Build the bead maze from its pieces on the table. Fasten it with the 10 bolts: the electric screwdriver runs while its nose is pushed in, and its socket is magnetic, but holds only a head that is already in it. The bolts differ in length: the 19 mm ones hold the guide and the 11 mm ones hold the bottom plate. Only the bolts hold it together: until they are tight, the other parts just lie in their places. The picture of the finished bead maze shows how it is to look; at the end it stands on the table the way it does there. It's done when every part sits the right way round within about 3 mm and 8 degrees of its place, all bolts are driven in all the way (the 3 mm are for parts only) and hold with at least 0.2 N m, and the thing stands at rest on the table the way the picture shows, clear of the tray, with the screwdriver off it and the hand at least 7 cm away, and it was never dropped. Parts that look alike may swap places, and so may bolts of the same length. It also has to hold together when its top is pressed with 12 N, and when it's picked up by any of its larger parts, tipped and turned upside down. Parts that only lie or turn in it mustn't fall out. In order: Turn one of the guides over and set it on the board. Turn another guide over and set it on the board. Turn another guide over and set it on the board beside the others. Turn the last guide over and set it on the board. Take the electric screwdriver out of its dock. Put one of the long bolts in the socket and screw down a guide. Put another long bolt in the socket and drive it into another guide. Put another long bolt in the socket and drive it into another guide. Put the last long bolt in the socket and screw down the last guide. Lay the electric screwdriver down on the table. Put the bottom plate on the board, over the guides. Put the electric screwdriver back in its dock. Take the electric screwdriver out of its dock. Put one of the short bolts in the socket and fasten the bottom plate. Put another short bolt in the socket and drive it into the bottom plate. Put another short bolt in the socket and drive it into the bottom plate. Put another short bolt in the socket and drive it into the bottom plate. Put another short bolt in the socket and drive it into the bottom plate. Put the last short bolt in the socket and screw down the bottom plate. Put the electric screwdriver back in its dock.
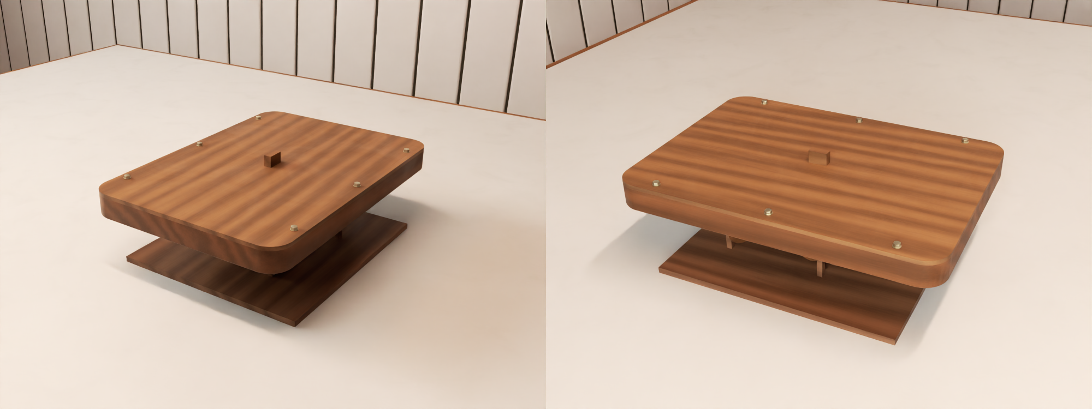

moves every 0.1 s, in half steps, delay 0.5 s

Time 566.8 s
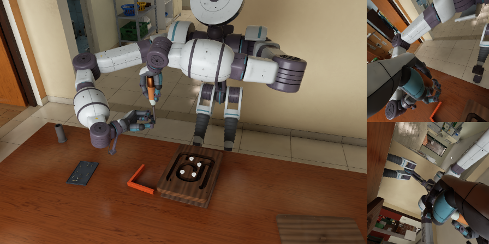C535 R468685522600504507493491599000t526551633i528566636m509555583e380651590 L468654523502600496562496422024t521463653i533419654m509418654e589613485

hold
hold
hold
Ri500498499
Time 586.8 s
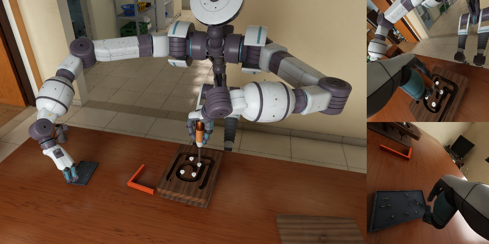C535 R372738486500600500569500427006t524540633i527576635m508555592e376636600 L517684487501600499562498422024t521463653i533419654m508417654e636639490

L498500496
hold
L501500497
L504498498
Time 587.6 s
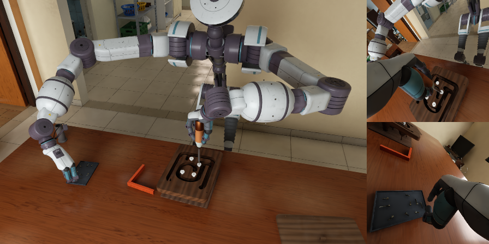C535 R372738486500600500569500427006t524540633i527576635m508555592e376636600 L516684487501600499562498422024t521463653i533419654m508418654e636639490

L500500504
hold
L496498502
hold
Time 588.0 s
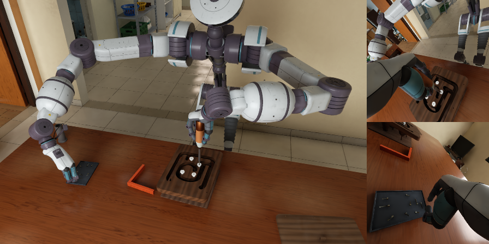C535 R372738486500600500569500427006t524540633i527576635m508555592e376636600 L517684487501600499562498422024t521463653i533419654m508418654e636639490

L499500498
hold
L501498497
hold
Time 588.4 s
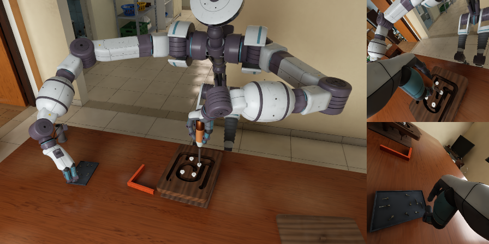C535 R372738486500600500569500427006t524540633i527576635m508555592e376636600 L517684488501600498562498422024t521463653i533419654m508418654e637639490

hold
hold
hold
hold
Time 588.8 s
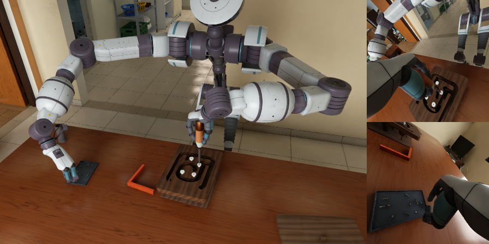C535 R372738486500600500569500427006t524540633i527576635m508555592e376636600 L516684487501600499562498422024t521463653i533419654m508418654e636639490

L500492500
L498488501
hold
hold
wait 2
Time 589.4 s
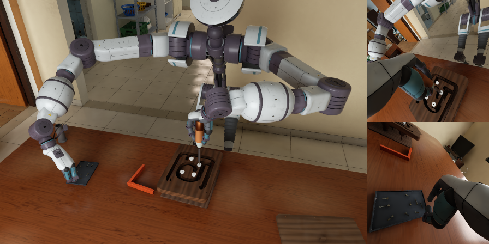C535 R372738486500600500569500427006t524540633i527576635m508555592e376636600 L516684487501600499562498422024t521463653i533419654m508418654e636639490

hold
hold
hold
hold
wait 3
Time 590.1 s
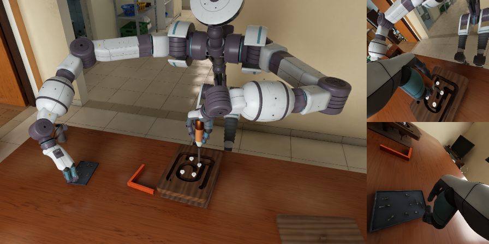C535 R372738486500600500569500427006t524540633i527576635m508555592e376636600 L516683487501600499562498422024t521463653i533419654m508418654e636639490

L502498499
L504498494
L503500492
hold
L500502500
L501502502
L501504502
L500504500
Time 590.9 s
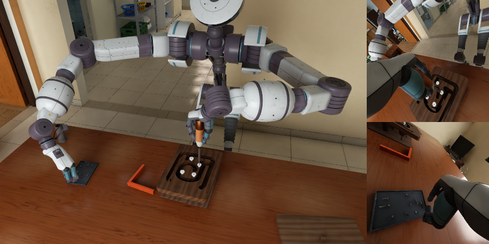C535 R372738486500600500569500427006t524540633i527576635m508555592e376636600 L517683487501600499562498422024t521463653i533419654m508418654e636639490

L500498500
hold
hold
hold
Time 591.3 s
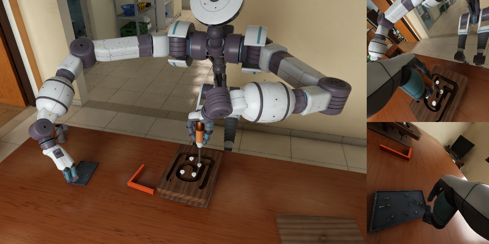C535 R372738486500600500569500427006t524540633i527576635m508555592e376636600 L517684486501600499562498422024t521463653i533419654m508418654e636639490

hold
hold
hold
hold
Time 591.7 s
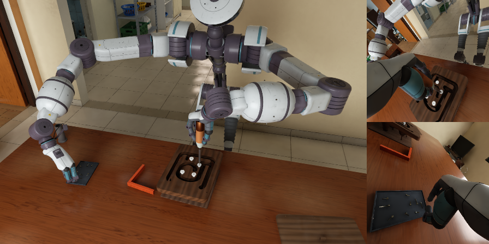C535 R372738486500600500569500427006t524540633i527576635m508555592e376636600 L517684486501600499562498422024t521463653i533419654m508418654e636639490

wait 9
L498500501
hold
hold
L499500498
hold
L501500497
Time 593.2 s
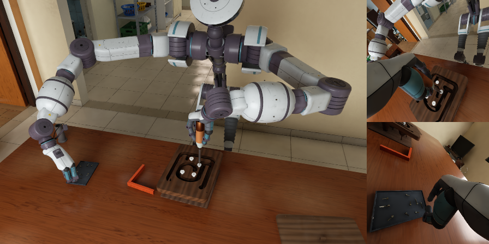C535 R372738486500600500569500427006t524540633i527576635m508555592e376636600 L517684486501600499562498422024t521463653i533419654m508418654e636639490

hold
L502498499
L503500501
hold
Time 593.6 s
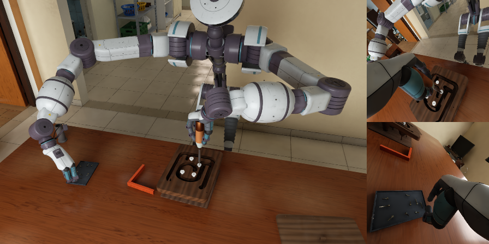C535 R372738486500600500569500427006t524540633i527576635m508555592e376636600 L516684486501600499562498422024t521463653i533419654m508418654e636639490

L502498504
hold
L499500503
L496500502
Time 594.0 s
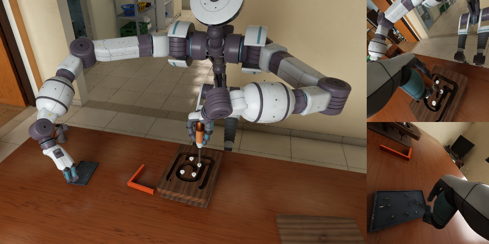C535 R372738486500600500569500427006t524540633i527576635m508555592e376636600 L517684486501600499562498422024t521463653i533419654m508418654e636639490

hold
L496500500
L496500497
L498498496
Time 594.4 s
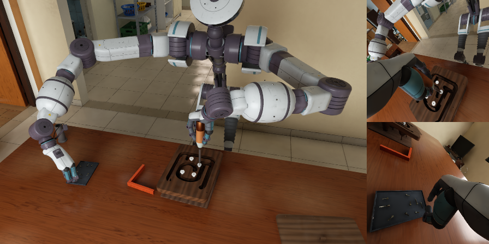C535 R372738486500600500569500427006t524540633i527576635m508555592e376636600 L517684486501600499562498422024t521463653i533419654m508418654e636639490

L500500496
L503500496
L504498498
L504500500
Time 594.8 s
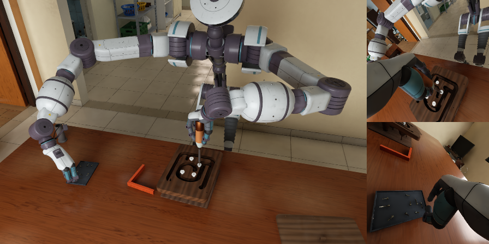C535 R372738486500600500569500427006t524540633i527576635m508555592e376636600 L516684486501600498562498422024t521463653i533419654m508418654e636639490

L505500502
L504498503
L503500505
L498500505
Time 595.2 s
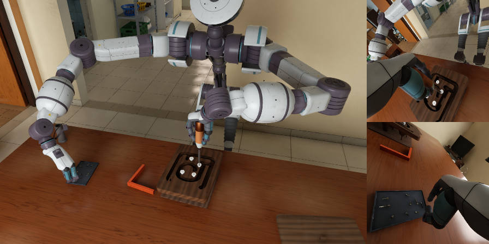C535 R372738486500600500569500427006t524540633i527576635m508555592e376636600 L516684486501600499562498422024t521463653i533419654m508418654e636639490

hold
L496498500
L496498497
hold
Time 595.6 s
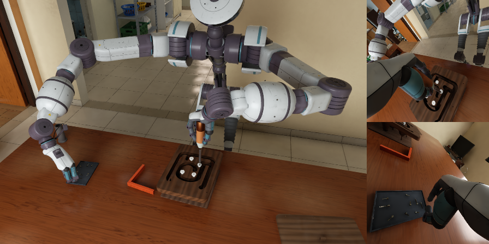C535 R372738486500600500569500427006t524540633i527576635m508555592e376636600 L517684486501600499562498422024t521463653i533419654m508418654e637639490

hold
hold
hold
hold
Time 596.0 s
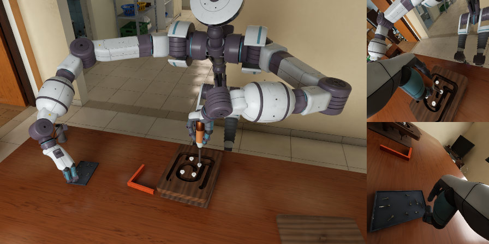C535 R372738486500600500569500427006t524540633i527576635m508555592e376636600 L517684486501600498562498422024t521463653i533419654m508418654e636639490

hold
L500494500
L500490500
hold
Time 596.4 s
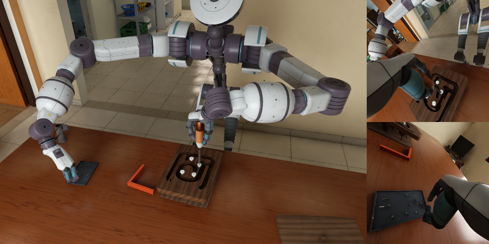C535 R372738486500600500569500427006t524540633i527576635m508555592e376636600 L517684486501600499562498422024t521463653i533419654m508418654e636639490

hold
hold
hold
hold
hold
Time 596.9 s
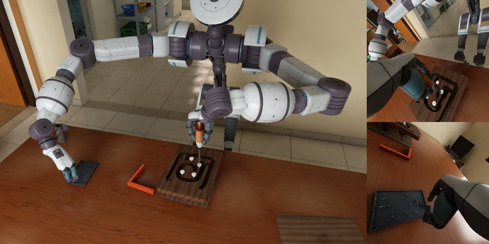C535 R372738486500600500569500427006t524540633i527576635m508555592e376636600 L517683486501600499562498422024t521463653i533419654m508418654e636639490

hold
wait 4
L501496502
L503498505
hold
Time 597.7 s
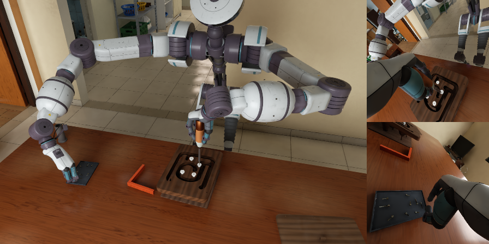C535 R372738486500600500569500427006t524540633i527576635m508555592e376636600 L517683486501600499562498422024t521463653i533419654m508418654e636639490

L500500504
L498502501
hold
L500504500
L501504502
L501504502
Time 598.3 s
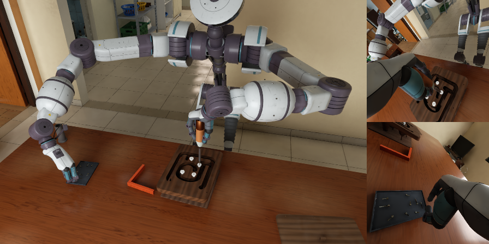C535 R372738486500600500569500427006t524540633i527576635m508555592e376636600 L517683487501600499562498422024t521463653i533419654m508418654e636639490

L500498500
hold
hold
hold
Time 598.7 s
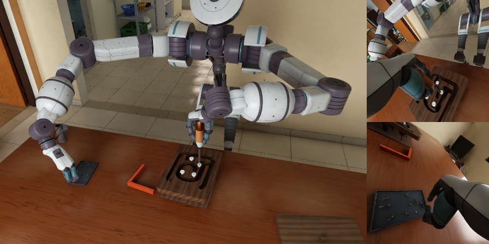C535 R372738486500600500569500427006t524540633i527576635m508555592e376636600 L517684487501600499562498422024t521463653i533419654m508418654e636639490

hold
hold
hold
hold
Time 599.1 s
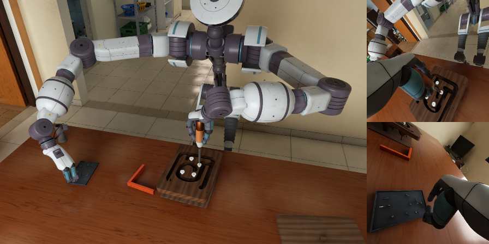C535 R372738486500600500569500427006t524540633i527576635m508555592e376636600 L517684487501600499562498422024t521463653i533419654m508418654e636639490

hold
hold
hold
hold
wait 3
